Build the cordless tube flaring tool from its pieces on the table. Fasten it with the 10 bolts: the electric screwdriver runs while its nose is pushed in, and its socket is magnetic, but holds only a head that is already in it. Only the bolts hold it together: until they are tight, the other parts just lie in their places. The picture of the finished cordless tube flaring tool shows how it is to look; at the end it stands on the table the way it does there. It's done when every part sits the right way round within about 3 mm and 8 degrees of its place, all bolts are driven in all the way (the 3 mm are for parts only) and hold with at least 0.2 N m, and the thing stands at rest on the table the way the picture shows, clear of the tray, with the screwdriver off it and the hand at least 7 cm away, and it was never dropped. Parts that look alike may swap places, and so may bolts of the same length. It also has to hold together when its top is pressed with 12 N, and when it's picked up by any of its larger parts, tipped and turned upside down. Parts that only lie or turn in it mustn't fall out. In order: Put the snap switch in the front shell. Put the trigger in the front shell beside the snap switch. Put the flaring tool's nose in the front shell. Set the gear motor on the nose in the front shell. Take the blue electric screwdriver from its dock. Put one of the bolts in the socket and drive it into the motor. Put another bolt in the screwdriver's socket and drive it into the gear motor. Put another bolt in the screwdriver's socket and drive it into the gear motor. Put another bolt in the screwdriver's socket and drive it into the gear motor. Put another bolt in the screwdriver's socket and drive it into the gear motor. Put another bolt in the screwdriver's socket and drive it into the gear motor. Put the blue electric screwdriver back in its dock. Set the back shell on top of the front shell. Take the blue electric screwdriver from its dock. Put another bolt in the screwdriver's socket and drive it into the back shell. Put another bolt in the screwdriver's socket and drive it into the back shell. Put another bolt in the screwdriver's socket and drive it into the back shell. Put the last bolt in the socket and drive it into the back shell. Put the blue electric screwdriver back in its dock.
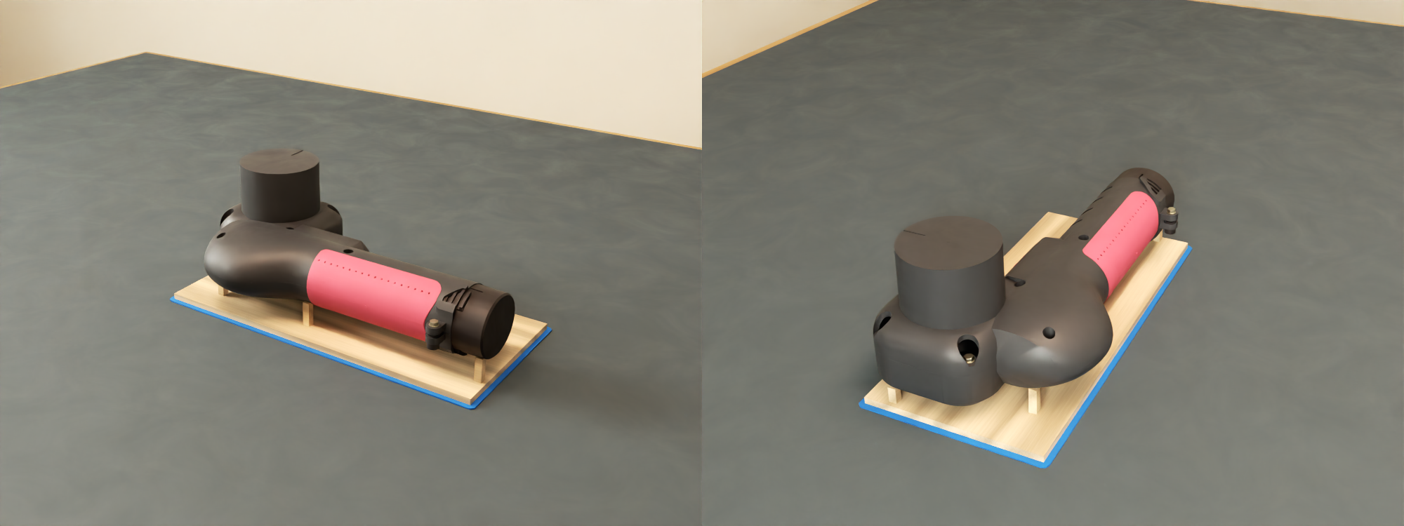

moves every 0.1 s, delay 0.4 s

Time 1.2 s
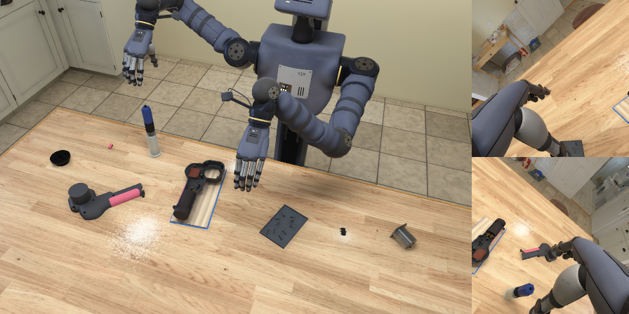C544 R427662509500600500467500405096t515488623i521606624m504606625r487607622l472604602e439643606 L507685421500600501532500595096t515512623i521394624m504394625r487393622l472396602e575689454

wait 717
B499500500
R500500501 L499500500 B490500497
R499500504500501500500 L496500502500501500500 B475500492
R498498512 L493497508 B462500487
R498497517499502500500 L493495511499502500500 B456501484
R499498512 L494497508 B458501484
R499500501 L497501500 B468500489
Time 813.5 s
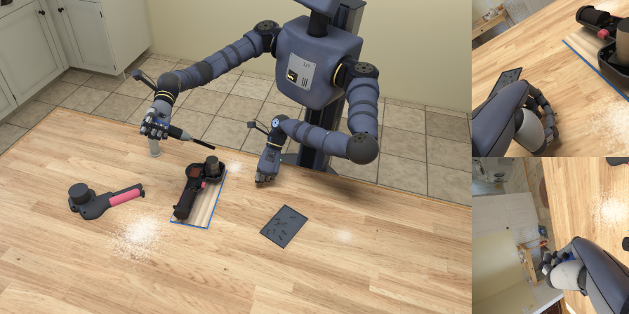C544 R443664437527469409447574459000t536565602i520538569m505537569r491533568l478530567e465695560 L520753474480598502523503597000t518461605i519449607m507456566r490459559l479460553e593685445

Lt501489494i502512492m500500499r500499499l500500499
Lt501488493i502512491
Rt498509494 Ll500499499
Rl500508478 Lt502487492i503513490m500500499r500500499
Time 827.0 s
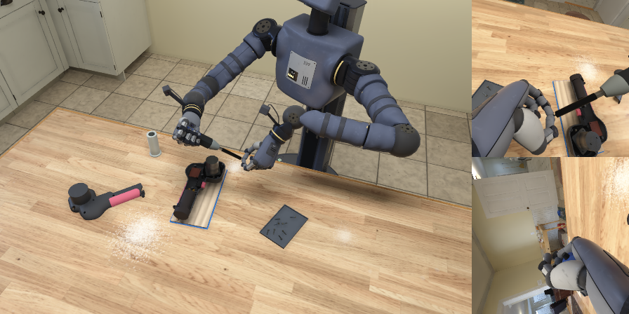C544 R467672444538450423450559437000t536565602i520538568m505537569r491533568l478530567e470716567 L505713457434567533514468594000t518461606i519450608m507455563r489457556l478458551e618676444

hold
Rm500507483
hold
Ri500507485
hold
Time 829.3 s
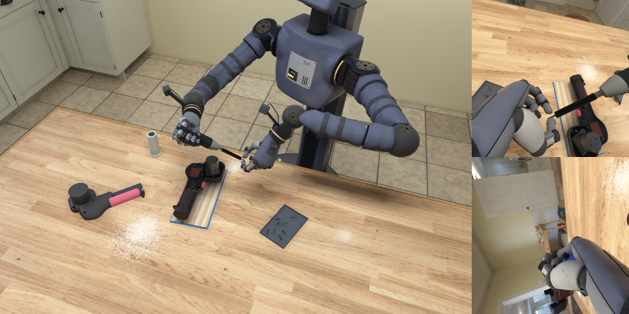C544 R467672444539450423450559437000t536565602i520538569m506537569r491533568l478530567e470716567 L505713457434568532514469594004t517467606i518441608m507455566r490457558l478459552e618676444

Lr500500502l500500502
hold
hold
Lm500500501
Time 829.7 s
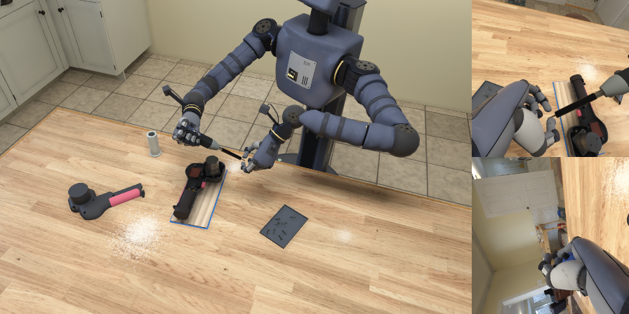C544 R467672444539450423450559437000t536565602i520538569m506537569r491533568l478530567e470716567 L505713457434568532514469594004t517466606i518439608m506456572r490459564l479461558e618676444

hold
hold
hold
hold
Rm500507484
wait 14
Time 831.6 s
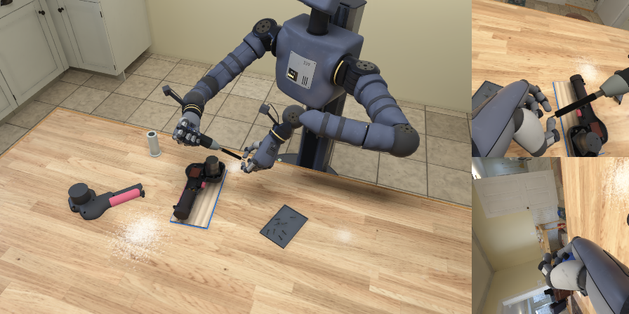C544 R467672444539450423450559437000t536565602i520538569m506537569r491533568l478530567e470716567 L505713457434568532514469594003t517466606i518439608m506456574r490459566l478461560e618676444

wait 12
Ri500507484m499507483
hold
hold
hold
hold
hold
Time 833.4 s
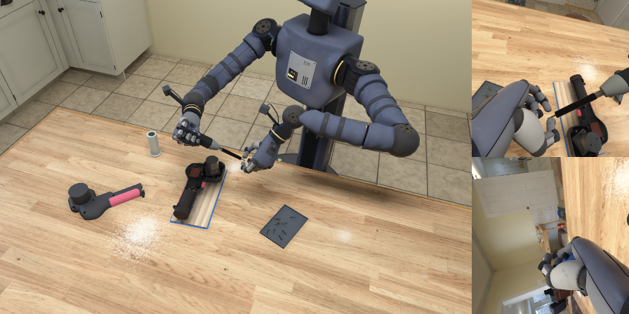C544 R467672444539450423450559437000t536565602i520538568m505537569r491533568l478530567e470716567 L505713457434568532514469594003t517466606i518439608m506456574r490459566l478461560e618676444

hold
hold
hold
Rm500507484
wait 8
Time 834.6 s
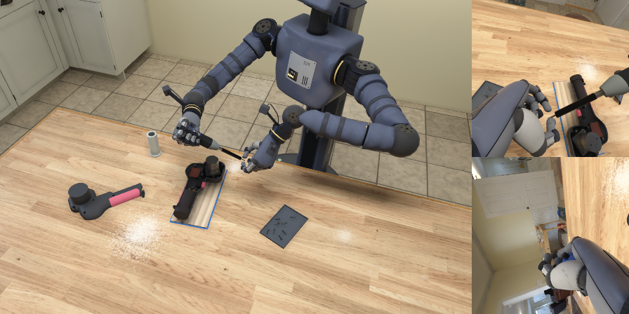C544 R467672444539450423450559437000t536565602i520538568m505537569r491533568l478530567e470716567 L505713457434568532514469594003t517466606i518439608m506456574r490459566l478461560e618676444

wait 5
R497496501 L504499500
R493493502501500501500e491489504 L510498499t500500501i500501500
R498489509501497508500 L515501495499498498500
R508487518500494515500m500507483 L518507491498497495500e511496502
R516487527499491521500 L520515488496495492500
R522490533499489525500 L522521484495493489500
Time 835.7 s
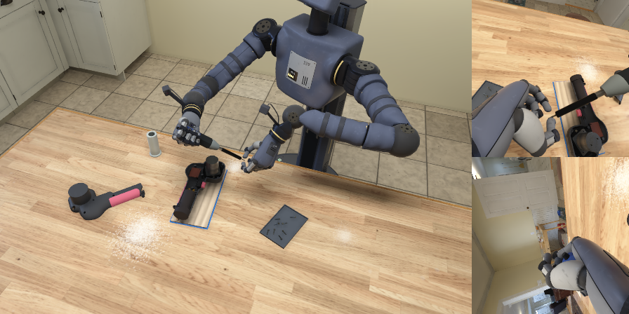C544 R467671444539450423450559437000t536565602i520538568m505537569r491533568l478530567e469716567 L506713457434568532514469594003t517466606i518439608m506456574r490459566l478461560e619676444

R525495535497488527500 L522525483494492487500
R527501534496487527500 L523528482494491487500
R526507534494487526500 L523529481494491487500
R525511534492487525500 L523528479494491486500
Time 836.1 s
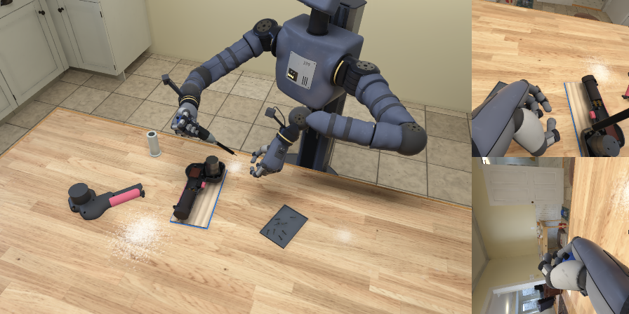C544 R471667453558461428443545431000t536565602i520538568m505537569r491533568l478530567e458706579 L515718452439575525506472596003t517466607i518440608m506456574r490459566l478461560e624676445

R523513533491488522500i500507485 L522527478494491486500e493501499
R522514531491489519500e508523515 L522527478493491486500
R516518524494492514500 L521525480494492487500e492505499
R510521515496495509500e510518510 L520525484495492489500
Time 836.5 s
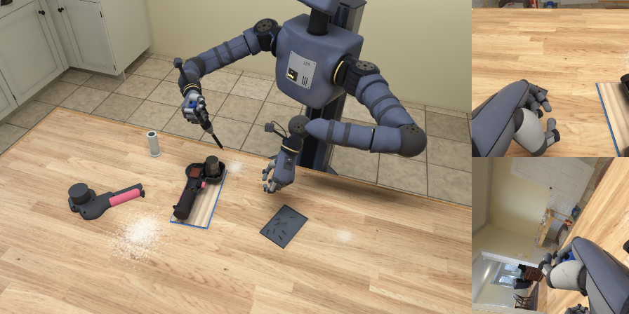C544 R483669468580483443445516418000t536565602i520538568m505537569r491533568l478530567e456709590 L525730443452587511488481597003t517466607i518440608m506456574r490459566l478461560e623678445

R505524506 L517522487495493490500e493509499
R503520501499499502500e510513503 L512516490496495492500
R502520499 L510513494498496494500
R500511500 L507506495498498497500
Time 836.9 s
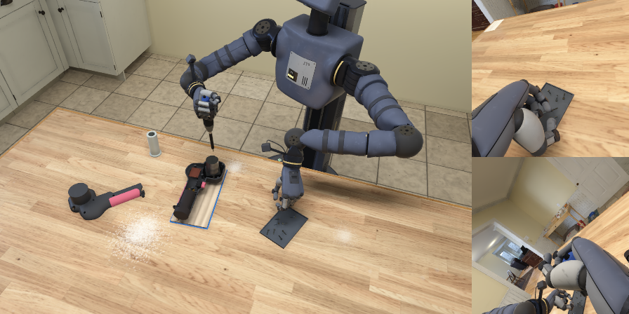C544 R491678481589499455455494411000t536565602i520538568m505537569r491533568l478530567e459718595 L536743433470595498473493596003t517466607i518440608m506456574r490459566l478461560e620679444

R500508501 L505505498499499498500
hold
hold
R501499500500500502500
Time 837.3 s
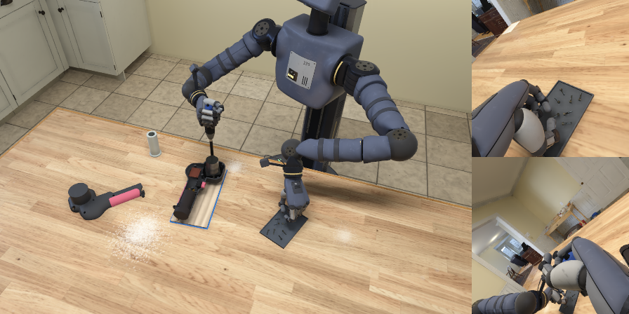C544 R492686481590500456456492410000t536565602i520538568m505537569r491533568l478530567e463724596 L541749429481598492466501594003t517466607i518440608m506456574r490459566l478461560e618681444

hold
hold
hold
hold
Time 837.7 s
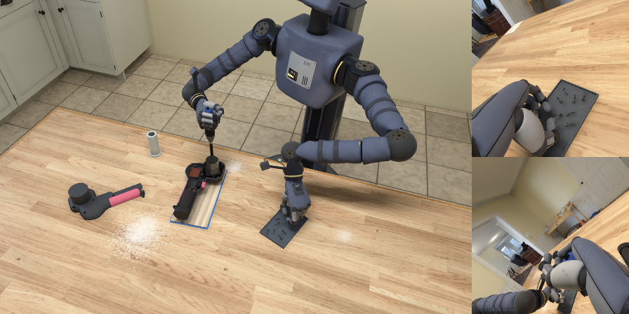C544 R491688481590500456456492410000t536565602i520538568m505537569r491533568l478530567e463724596 L542750429482598491465502594003t517466607i518440608m506456574r490459566l478461560e618681444

Rt497509495
hold
hold
Rt497509494m501507484
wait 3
Rm500507484
hold
hold
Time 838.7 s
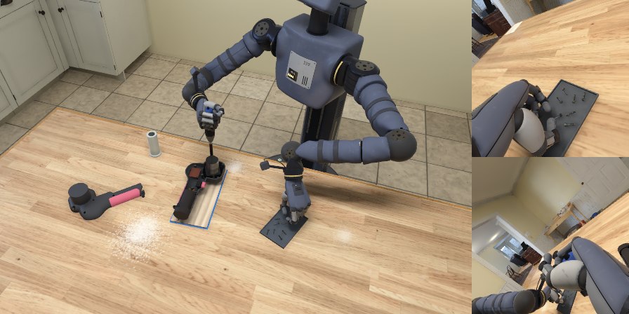C544 R492688481590501456456491410000t536565602i520538568m506537569r491533568l478530567e463724596 L542750429482598491465502594003t517466607i518440608m506456574r490459566l478461560e618681444

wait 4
Rt498509495
hold
Rm499507484
Rt498509494
hold
hold
hold
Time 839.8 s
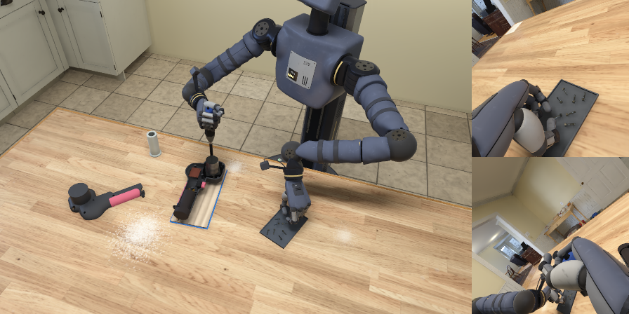C544 R492688481590501456456491410000t536565602i520538568m505537569r491533568l478530567e463724596 L542750429482598491465502594003t517466607i518440608m506456574r490459566l478461560e618681444

hold
hold
Rm500507484
hold
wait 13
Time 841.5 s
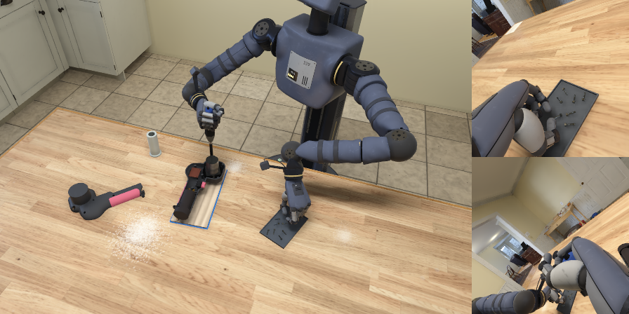C544 R492688481590501456456491410000t536565602i520538568m505537569r491533568l478530567e463724596 L542750429482598491465502594003t517466607i518440608m506456574r490459566l478461560e618681444

hold
hold
hold
Rm501507484
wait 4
Rm500507484
hold
hold
hold
Rt497509494
hold
Rl499508478
Rm499507484
hold
hold
Rl500510480
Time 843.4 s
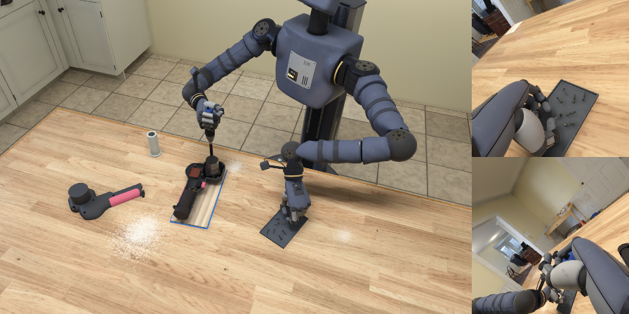C544 R492688481590501456456491410000t536565602i520538568m506537569r491533568l478530567e463724596 L542750429482598491465502594003t517466607i518440608m506456574r490459566l478461560e618681444

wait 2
Ri501506484
Rm500507483
Rl500511480
hold
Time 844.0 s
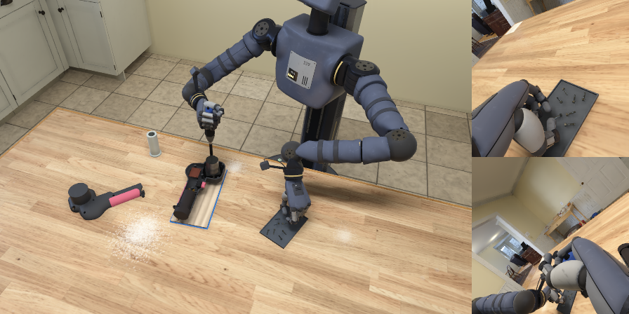C544 R492688481590501456456491410000t536565602i521538568m505537569r491533568l478528565e463724596 L542750429482598491465502594003t517466607i518440608m506456574r490459566l478461560e618681444

Rl501511481
Ri500507485
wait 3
Rt498509495
hold
hold
Rm500507483l500511481
Ri499507485
Rl500511482
hold
hold
Rr500507478
hold
Ri501507485
Rt498509493l499510482
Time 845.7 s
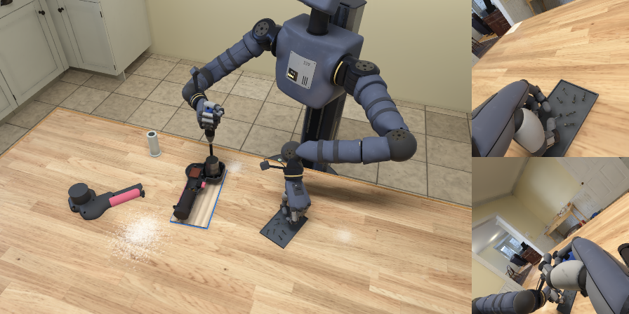C544 R492688481590501456456491410000t536565603i519539569m505537569r491533568l479529565e463724596 L542750429482598491465502594003t517466607i518440608m506456574r490459566l478461560e618681444

R500500500 L500501500
R499502500 L500506498499502500500
R499504500 L501512497499504499500
R499505500 L501514497500505499500
R499504500 L500513497500504500500
R499502500t498508495 L499511499
L499508501
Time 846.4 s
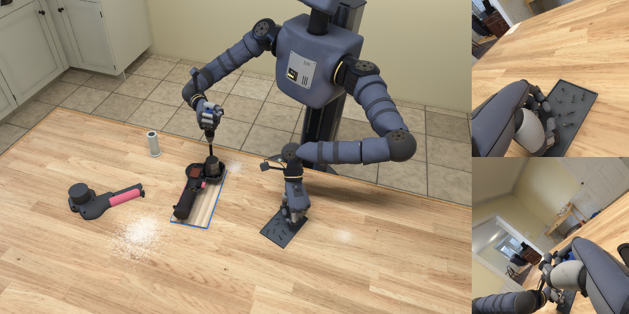C544 R491689481590501456456491410000t536565601i520539568m505537569r491533568l478528565e464725596 L542753428482598491468503595003t517466607i518440608m506456574r490459566l478461560e618682444

Rr499507479l500511482
hold
hold
Lt501502502
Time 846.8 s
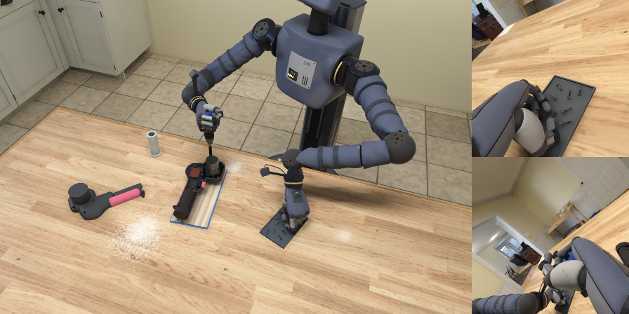C544 R491690481590501456456491410000t536565601i520539568m505537569r491533568l478528565e465726596 L542757427482598491472503596002t517465605i518440608m506456574r490459566l478461560e618684444

hold
Lt501503502
hold
Ri500507485
Lt501503503
Lt501504503
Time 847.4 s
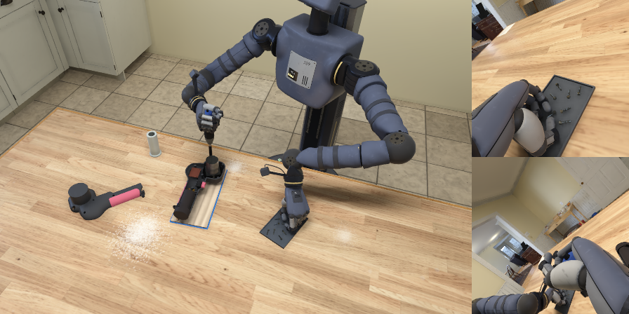C544 R491690481590501456456491410000t536565601i520539568m505537569r491533568l479529565e464726596 L542757427482598491472503596002t517465605i518440608m506456574r490459566l478461560e618684444

hold
Rl500511483 Lt501504503
hold
Rt497508495i499507485 Lt501504503
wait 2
Lt501505504
hold
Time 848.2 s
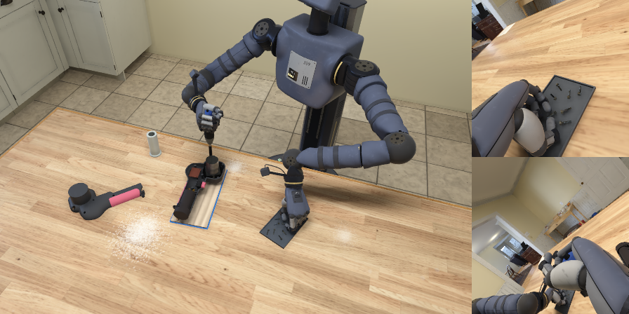C544 R491690481590501456456491410000t536565601i520539568m505537569r491533568l479529566e464725596 L542757427482598491471503596002t517466606i518440608m506456574r490459566l478461560e618684444

hold
Ri501507485
hold
Rm501507484
Rl499510482
Lt501505503
hold
Rm500507484
hold
R500501499 L500504501
R500502499 Lt501505502
R500502499
R500502499 Lt501504502
Lt500505502
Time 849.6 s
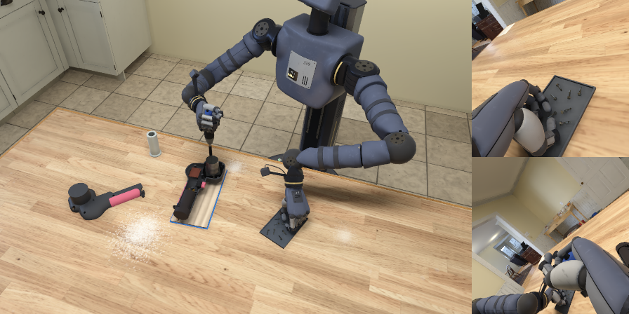C544 R491690481590501456456491410000t536565601i520539568m506537569r491533568l478529566e465726596 L542757427482598491471503596003t518466606i518440608m506456574r490459566l478461560e618684444

Rt498508495 Lt500500501i500502499m500500499
R501500501 Lt500497499i501505498m500500497r500500497l501500497
Lt500494498i501507496
R499500501m499507484l500510482 Lt500500502i500498501m500500501r500500501l500500501
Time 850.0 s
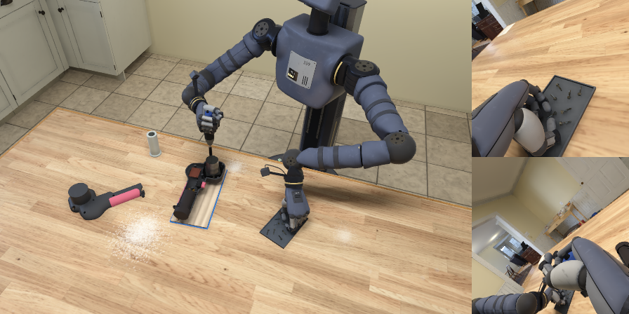C544 R491691481590501456456491410000t536565601i520539568m506537569r491533568l478529566e465726596 L542757427482598491471503596004t518467605i518440608m506456574r490459566l478461560e618684444

R498500501 Lt499502502r500500502l500500502
R498500500 Lt499504503
R499500498 Lt499505503i499497501r500500501
R500501498 Lt499505503
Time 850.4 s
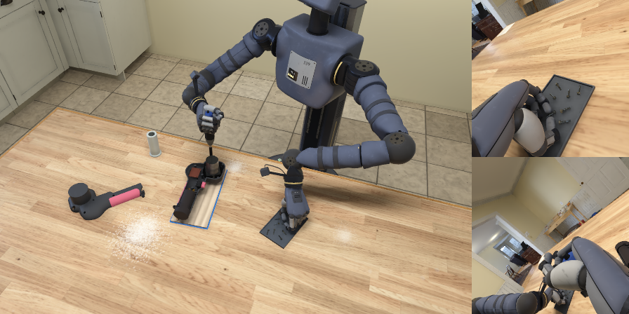C544 R491691481590501456456491410000t536565601i520539568m506537569r491533568l478529566e465726597 L542758427482598492472503596000t518463604i519445605m506456571r490459563l479461557e618684444

R502500499 Lt499505504i499498501
R503500500
R502499501m500507483 Lt499505504
R501499502 L501504501500500499500t500506504
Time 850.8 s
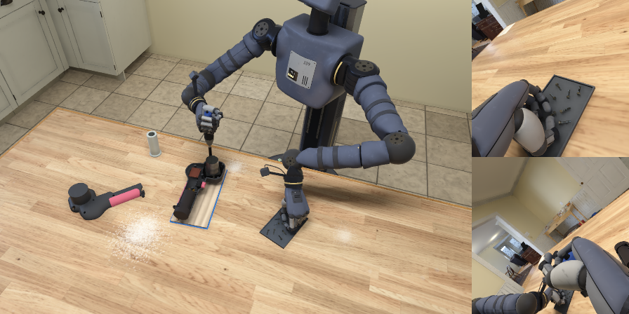C544 R491691481590500456456491410000t536565601i520539568m505537569r491533568l478529566e465726596 L542757427482598491471503596001t518464605i518441607m506456574r490459566l479461559e618684444

R499500502
R497500500 L501504501
R497500499 Lt499507504i500501500
R499500499
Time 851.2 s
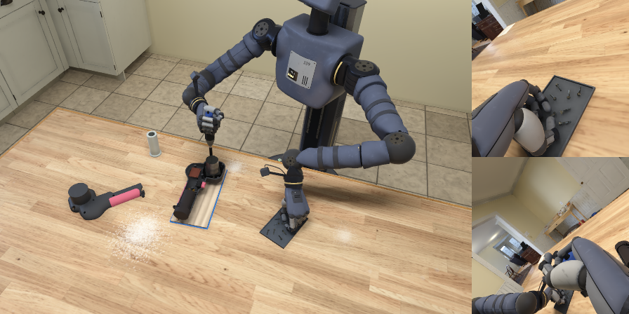C544 R491692481590501456456491410000t536565601i520539568m505537569r491533568l478529566e465726597 L542757427482598491471503596001t517464606i518439608m506456574r490459566l479461559e618684444

R501501499
hold
Rl501511481 Lt499507503
R501499500
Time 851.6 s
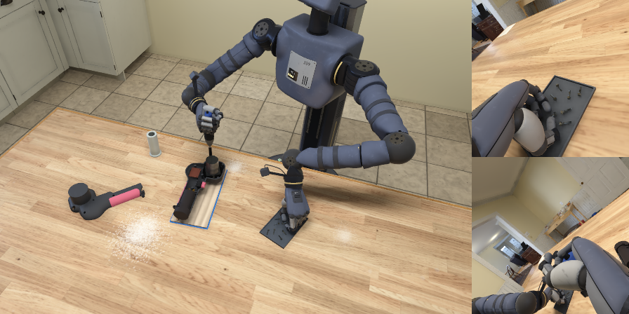C544 R491692481590501456456491410000t536565601i520539568m505537569r491533568l478529566e465727597 L542757427482598491471504596002t518465606i518439608m506456574r490459566l479461559e618684444

Re498497501
hold
hold
Rm501507483l500510482 Lt499506503
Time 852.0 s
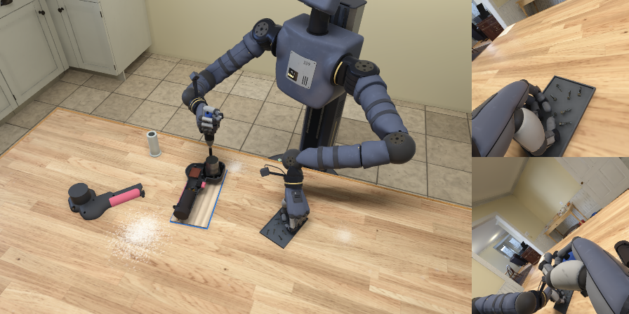C544 R491692481590501456456491410000t536565601i520539568m505537569r491533568l479529565e465727597 L542757427482598491471504596003t518466606i518440608m506456574r490459566l479461559e618684444

Lt499505502
Rl499510482
L501501502t499504501
hold
L500504501t499503500
R500499500m500507484 Lt500502500
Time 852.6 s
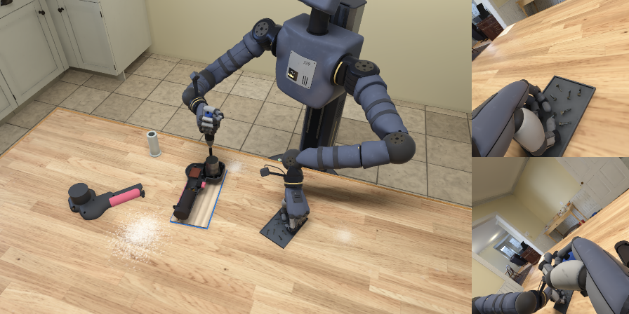C544 R491692481590501456456491410000t536565601i520539568m506537569r491533568l479529565e465727597 L542757427482598491471503596004t517467605i518440608m506456574r490459566l479461559e618684444

L501501501
hold
Ri499507485 Lt500502501
Li500499500
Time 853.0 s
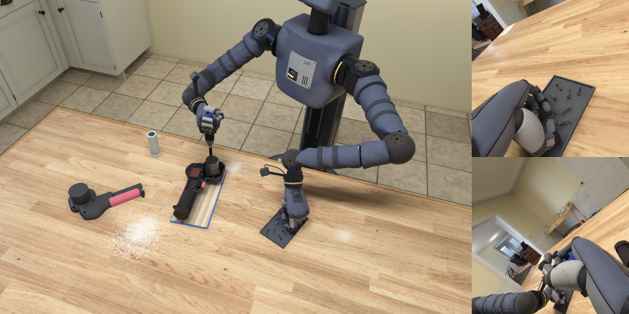C544 R491692481590501456456491410000t536565601i520539568m506537569r491533568l479529565e465727597 L542757427482598491472504596005t517469605i518440608m506456574r490459566l479461559e618684444

hold
Lt500502501
hold
Ri501507484m499507483
hold
Lt500502501
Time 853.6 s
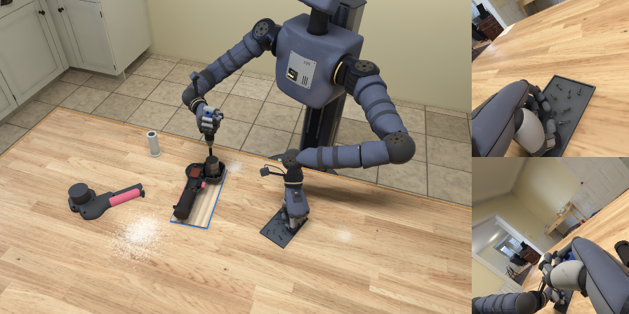C544 R491692481590501456456491410000t536565601i519539569m506537569r491533568l479529565e465726597 L542757427483598491472504596007t517470605i518440608m506456574r490459566l479461559e618684444

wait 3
Rl500511482 Lt500502501
Rm500507483
hold
Lt500503501
hold
Lt499503502
Lt499503502
Lt499502501
Rr499507478 L500504500t499504502
Lt500502501
Ri500507485 L501501501t500504503
Lt500502501
L500504500t499504503
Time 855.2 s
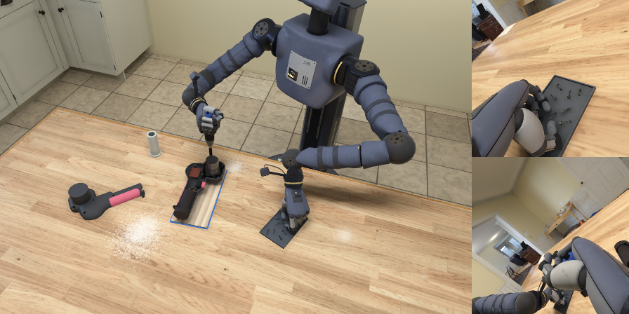C544 R491692481590501456456491410000t536565601i520539568m505537569r491533568l479529565e465726597 L542757427482598491472504596009t517472605i518439608m506456574r490459566l479461559e618684444

Lt500502501
R500500500t499508495m501507484 Lt500504503
R500501499 Lt500502501
R499501499 Lt500505503
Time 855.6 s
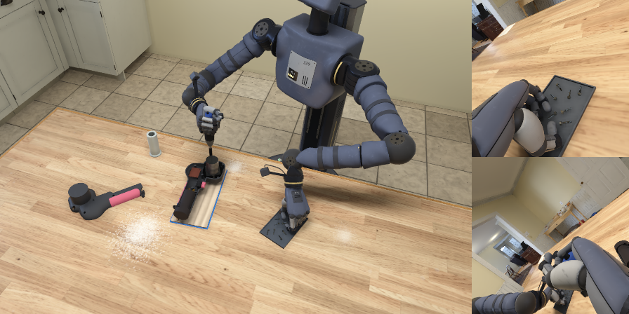C544 R491692481590501456456491410000t536565601i520539568m505537569r491533568l479529565e465727597 L542757427482598491472503596010t517473605i518439608m506456574r490459566l479461559e618684444

R499501499 Lt501503501
L501501501t500505503
L500504501t501503501
Rm500507483
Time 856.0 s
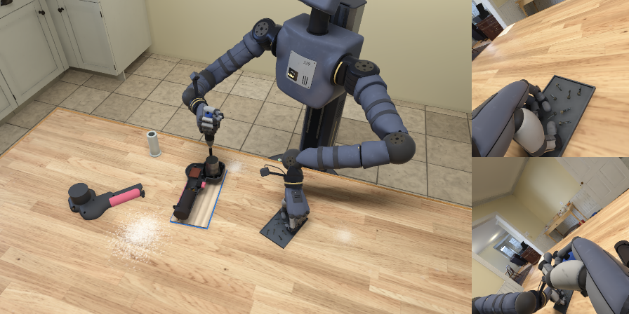C544 R491693481590501456456491410000t537565601i520539568m506537569r491533568l479529565e465727597 L542757427482598491472503596010t517473605i518439608m506456574r490459566l479461559e618684444

hold
L500501501
Rt497509495
R500501500 Lt501502501i500501500
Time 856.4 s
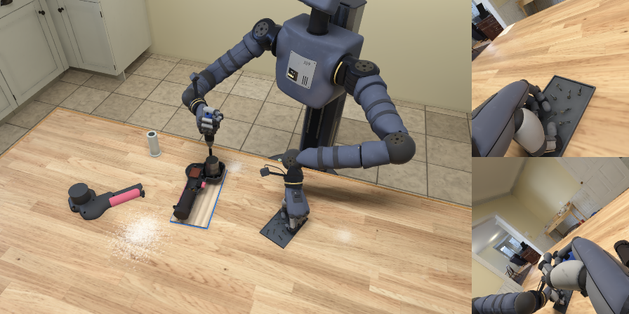C544 R491693481590501456456491410000t537565601i520539568m506537569r491533568l479529565e466727597 L542757427482598491472503596011t517474604i518439608m506456574r490459566l479461559e618684444

R500502501l499511483 L500500500
R500504501
R500505500m499507483
R500507500 L500503500
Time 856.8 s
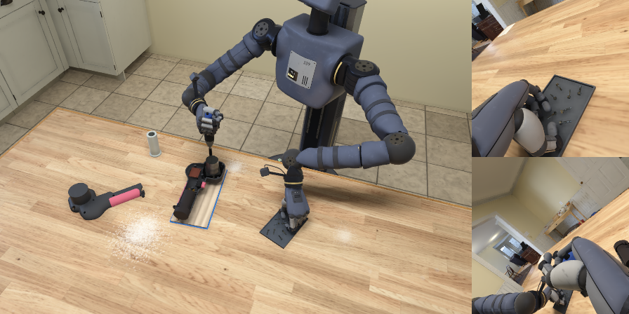C544 R491693481590501456456491410000t537565602i520539568m506537569r491533568l479529565e466727597 L542757427483598491472503596011t517474605i518439608m506456574r490459566l479461559e618684444

R500509500
R499509499
L500500500
R499507499 Lt499501501
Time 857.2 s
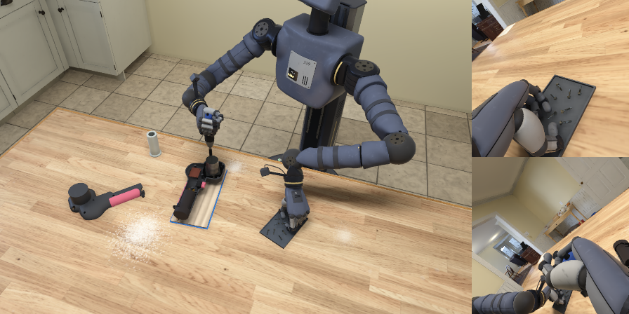C544 R491694481590501456456491410000t536565602i520539568m505537569r491533568l479529566e466728597 L542757427482598491472504596012t518475605i518440608m506456574r490459566l479461559e618684444

R499507500 Li500499500
hold
L499496500
Rm500507484 L500491499
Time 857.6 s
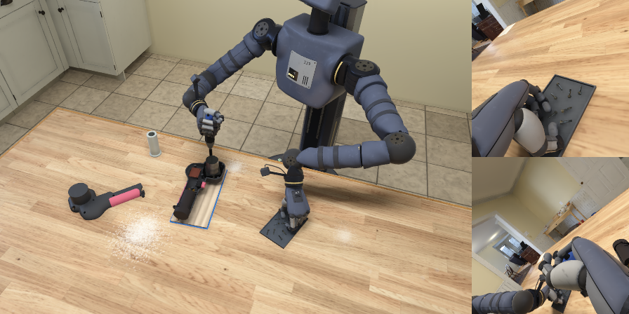C544 R491695481590502456456491410000t536565602i520539568m505537569r491533568l479529566e466728597 L542757427483598491471503596012t518475605i518440608m506456574r490459566l479461559e618684444

L500487499t499497503
R499507500 L499488500t500492501
L499491500t500493501
R499507500 L499495499t501494499
